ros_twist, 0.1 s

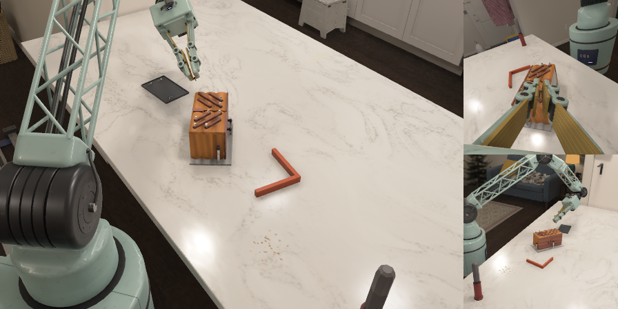R 674 -18 174, -75 -50 -44, -38 86 -34, 7. Base. Camera -384 -426 822, 73 20 -65, 26 -97 0

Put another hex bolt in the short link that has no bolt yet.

twist: {linear: {x: -0.077, y: -0.073, z: 0.001}, angular: {x: -0.01, y: 0.70, z: 0.73}}
gripper: {position: 0.007}
cmd_vel: {linear: {x: 0.000, y: 0.000}, angular: {z: 0.00}}
